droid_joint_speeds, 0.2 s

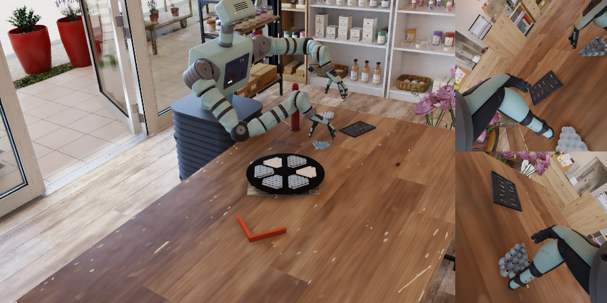R joints 54 12 -36 92 49 -98 60, 555 25 44, 0 0 -100, 91 41 0, 81, tips 13 -10 103, 18 89 104, 3 90 105. L joints 47 75 -30 124 82 -87 73, 503 260 147, 0 0 -100, -99 17 0, 81, tips 13 11 103, 18 -89 104, 3 -88 105. Torso joints 184. Base. Camera 1378 -1670 1007, -55 68 -48, 80 60 -7

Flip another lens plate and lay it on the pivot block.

[0.00, 0.00, 0.00, 0.00, 0.00, 0.00, 0.00, 0.00, 0.000, 0.000, 0.000, 0.000, 0.000, 0.000, 0.000, 0.000, 0.000, 0.00, 0.00, 0.00, 0.00, 0.00, 0.00, 0.00, 0.17, 0.000, 0.000, 0.000, -0.016, 0.000, 0.000, 0.005, 0.202, -0.120, 0.000, 0.000, 0.000, 0.00]
